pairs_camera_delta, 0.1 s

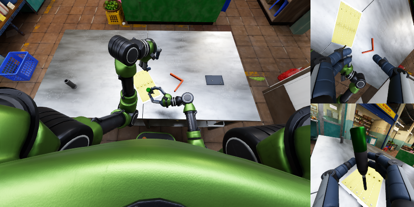R -24 -78 726, -84 -51 20, 51 -86 -5, 23, tips 0 -21 145, 12 18 145, -12 19 146. L -16 -215 564, 15 1 99, 71 -69 -10, 50, tips 0 34 145, 12 -33 146, -12 -33 146. Base. Camera 1577, 0 -36 -93

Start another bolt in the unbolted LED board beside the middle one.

R: position x=-17 y=-6 z=+5 rotation rx=-9.6 ry=-6.1 rz=+2.4 grip=-15 thumb thumb_x=+0 thumb_y=+22 thumb_z=-9 index index_x=+0 index_y=-18 index_z=-8 middle middle_x=+0 middle_y=-16 middle_z=-6 | L: position x=+0 y=+0 z=+0 grip=+1 thumb thumb_x=+0 thumb_y=+0 thumb_z=+0 index index_x=+0 index_y=+0 index_z=+0 middle middle_x=+0 middle_y=+1 middle_z=+0 | base forward=+0 left=+0 turn_left=+0.0
